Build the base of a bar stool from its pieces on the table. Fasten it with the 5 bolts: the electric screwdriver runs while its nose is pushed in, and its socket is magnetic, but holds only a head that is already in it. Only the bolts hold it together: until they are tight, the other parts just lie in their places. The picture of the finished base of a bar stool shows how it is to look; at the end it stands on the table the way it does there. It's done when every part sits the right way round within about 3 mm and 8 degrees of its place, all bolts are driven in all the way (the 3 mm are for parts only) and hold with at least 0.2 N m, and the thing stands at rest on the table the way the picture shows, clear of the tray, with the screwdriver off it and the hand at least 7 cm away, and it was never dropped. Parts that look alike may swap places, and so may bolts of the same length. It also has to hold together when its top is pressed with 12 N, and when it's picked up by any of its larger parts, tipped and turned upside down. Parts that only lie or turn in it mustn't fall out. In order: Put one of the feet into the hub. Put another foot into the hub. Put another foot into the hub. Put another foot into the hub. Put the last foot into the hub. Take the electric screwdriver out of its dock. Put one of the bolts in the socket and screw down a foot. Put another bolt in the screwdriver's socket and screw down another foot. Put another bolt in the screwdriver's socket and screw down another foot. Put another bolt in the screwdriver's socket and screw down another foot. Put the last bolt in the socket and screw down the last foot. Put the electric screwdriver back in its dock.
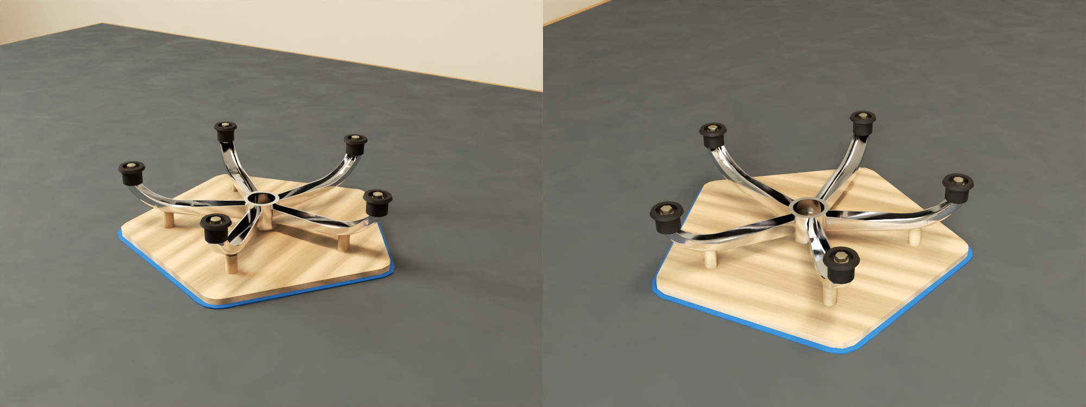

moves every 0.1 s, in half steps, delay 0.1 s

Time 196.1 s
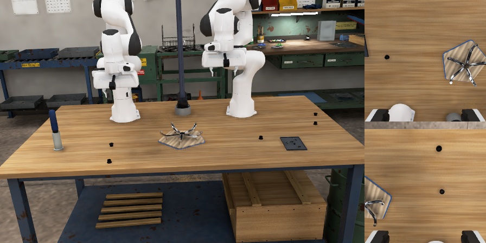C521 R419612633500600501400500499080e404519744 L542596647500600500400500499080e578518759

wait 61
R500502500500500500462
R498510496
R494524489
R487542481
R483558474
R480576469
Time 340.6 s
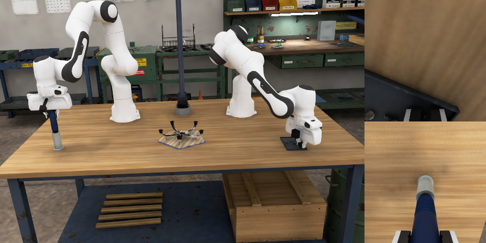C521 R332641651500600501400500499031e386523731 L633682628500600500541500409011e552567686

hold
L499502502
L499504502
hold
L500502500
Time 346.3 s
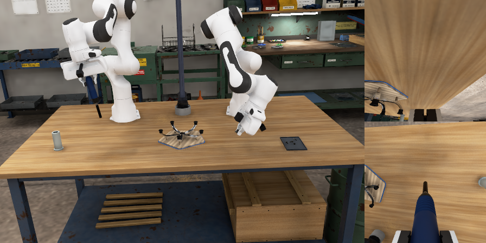C521 R390599639517598501402517500031e407518753 L553660625447585500513508401003e546541710

R602500478501500487500 L402484497493508523500
R603500476498498487500 L399486500494508522500
R606500476498498487500 L401482498493506520500e491500508
R609500476499500486500 L397482500494506519500
R608504477501500487500 L397486500495506517500
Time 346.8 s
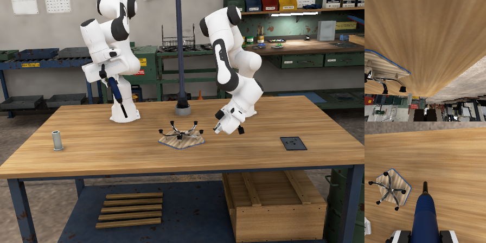C521 R418599634528596501404528499031e408519750 L527656624432573499505504400003e545540713

R606506479499500489500 L405488496494504516500
R606504479499500489500 L415490497494504513500
R608502477499500489500 L430494498496504510500e480510504
R610504477499500489500 L445498499499502507500
R610504477499500489500 L459500498499500504500
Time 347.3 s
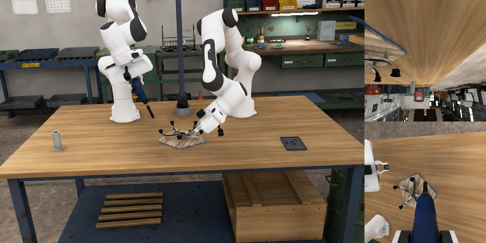C521 R446600629537593501407537500031e408519743 L504654623424565500501500400003e541542714

R608504477498500490500 L473500498
R598506479499500492500 L484500500
R585510482498500493500
R567518484498500493500
R552524489 L501500498
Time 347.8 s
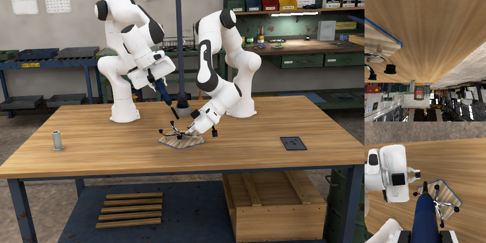C521 R471603624543590501410543500031e409522732 L499654623423564499501500400003e539544714

R532524494
R517518493
R505510494
hold
R500500500
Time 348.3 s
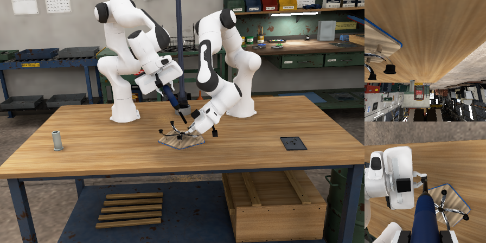C521 R478608623544590501410544499031e410523726 L499654623423564499501500400003e539544714

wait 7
R500500500
R503510497
R505520497
R504522498
R504514498 L500498500
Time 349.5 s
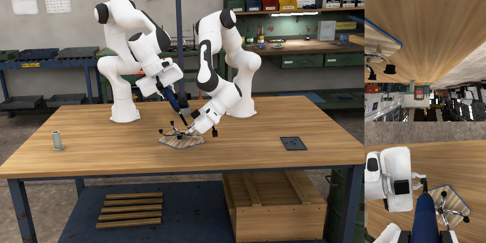C521 R478611622544590501410544499031e410524724 L499654623423564499501500400003e539544714

R503510500
R503508500
R503508500
R503510500
R504510501
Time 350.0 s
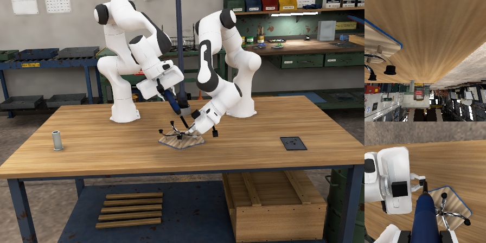C521 R479613622544590501410544499031e410525723 L500654623423564499501500400003e539544714

R504512501
hold
hold
R500498503
R497492503
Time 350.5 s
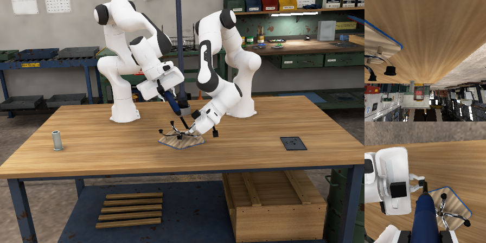C521 R479614622544590501410544499031e410525722 L500654623424565499501500400002e539544714

hold
hold
hold
hold
hold
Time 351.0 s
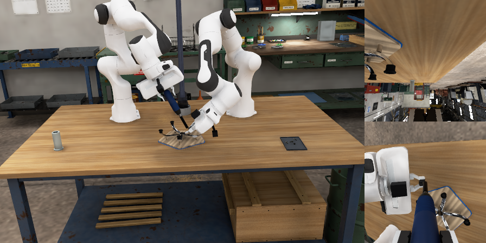C521 R479613622544590501410544499031e410525723 L499654623423564499501500400003e539544714

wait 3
R498494499
R493482499
R489472498
R489472498
R493482499 L500502500
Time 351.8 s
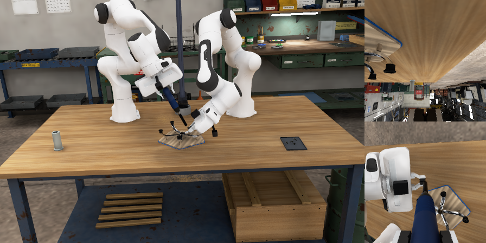C521 R477609622544590501410544499031e410524725 L499653623423564499501500400003e539543714

R496490499
hold
R500498500
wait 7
R503502500
R507512501
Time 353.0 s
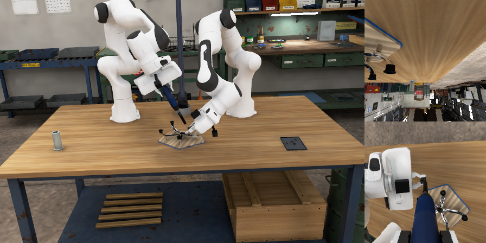C521 R477608622544590501410544499031e410524726 L499654623423564499501500400003e539544714

R510520501
R508520499
R506514500
R504510501
R503506503
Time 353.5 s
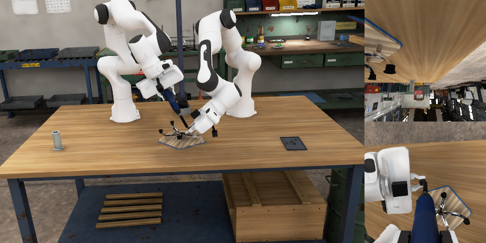C521 R479612622544590501410544499031e410524723 L499654623423564499501500400003e539544714

R502504501
R503504500 L500498500
R503506500
R504510501
R504512501
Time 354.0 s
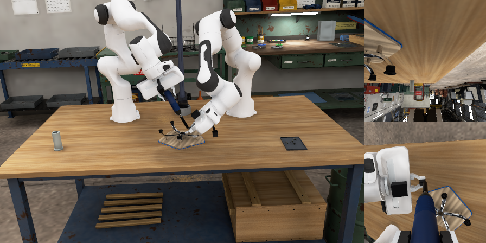C521 R479613622544590501410544499031e410525723 L499654623423564499501500400003e539544714

R506510500e494504489
R504508501
R502504501
R499496502
R496494502
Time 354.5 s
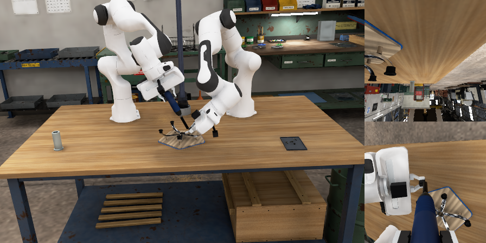C521 R479614622544590501410544499031e409525722 L500654623424565499501500400003e539544714

R499496502
hold
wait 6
R499496502
R494486500
R490476499
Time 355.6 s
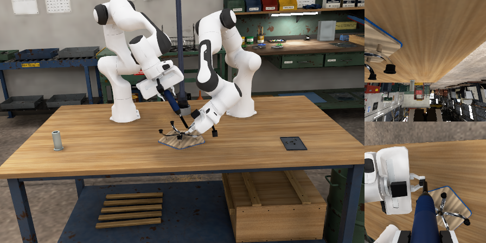C521 R479613623544590501410544499031e409525723 L499653623423564499501500400003e539544714

R489472498
R490478499
hold
L500502500
hold
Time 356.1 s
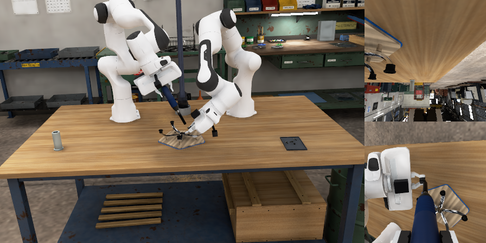C521 R477608622544590501410544499031e409524725 L499653623423564499501500400003e539543714

hold
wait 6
R504508498
R508518497
R510522498
R508516499
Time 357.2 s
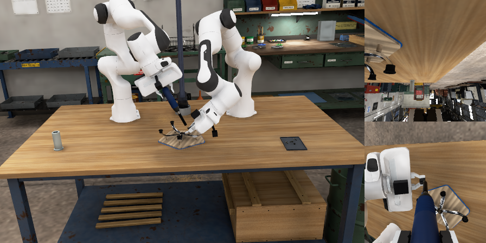C521 R478610622544590501410544499031e409524724 L499654623423564499501500400003e539544714

R506512502 L500498500
R504508501
R504506501
R507510501
R507512501
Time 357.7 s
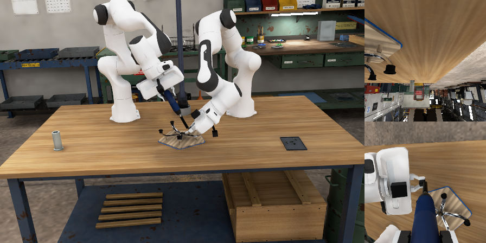C521 R479613622544590501410544499031e409525722 L499654623423564499501500400003e539544714

R507512501
R504510501
hold
R500500503
R497494503
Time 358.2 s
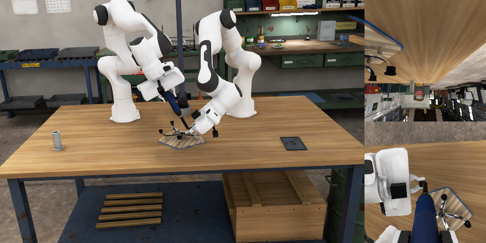C521 R480614622544590501410544499031e409525721 L500654623424564499501500400002e539544714

R499494502
hold
hold
L500498500
hold
hold
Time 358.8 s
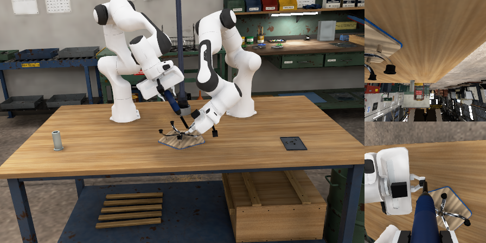C521 R479613622544590501410544499031e409525722 L499654623423564499501500400002e539544714

hold
hold
R499498502
R494488500
R490478499
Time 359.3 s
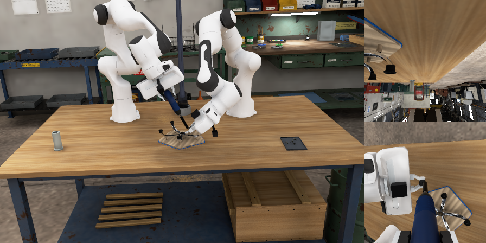C521 R479613622544590501410544499031e409525722 L499653623423564499501500400002e539544714

R487472497
R489476498
R494486500 L500502500
L500502500
hold
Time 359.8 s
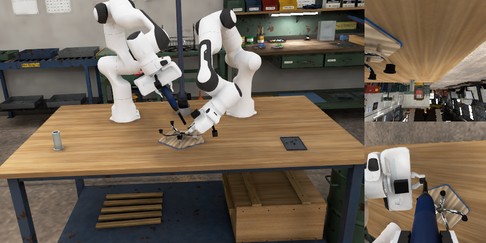C521 R477608622544590501410544499031e409524725 L499653623423564499501500400002e539543714

hold
hold
hold
hold
hold
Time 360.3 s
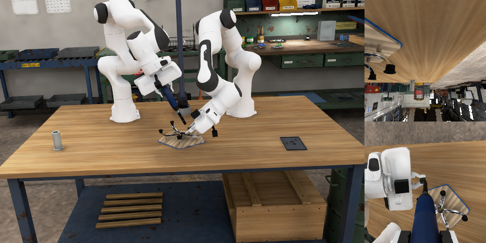C521 R477608622544590501410544499031e409524725 L499654623423564499501500400002e539544714

hold
hold
hold
hold
hold
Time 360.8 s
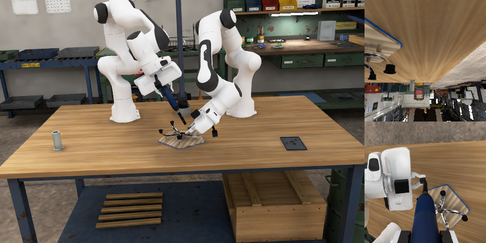C521 R477608622544590501410544499031e409524725 L499654623423564499501500400002e539544714

hold
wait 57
R503504500
R507510501
R509512502
R507508501
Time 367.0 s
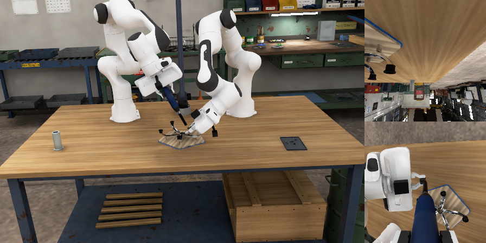C521 R478610622544590501410544499031e409524725 L499654623423564499501500400003e539544714

R503508500
R503506500
hold
R500500500 L500498500
hold
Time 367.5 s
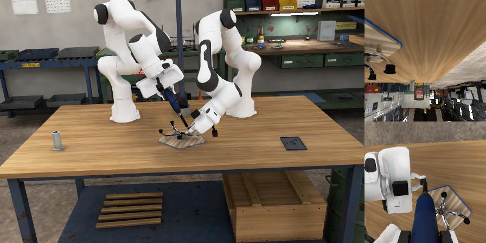C521 R479612622544590501410544499031e409524723 L499654623423564499501500400003e539544714

hold
R500498500
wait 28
R503498500
R504500501
R506504500
R506504500
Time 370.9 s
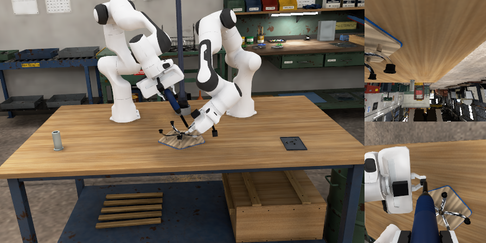C521 R479612623544590501410544499031e409524723 L499653623423564499501500400003e539543714

R503504500
R503504500 L500500500
R503508500
R504510501
R507510501
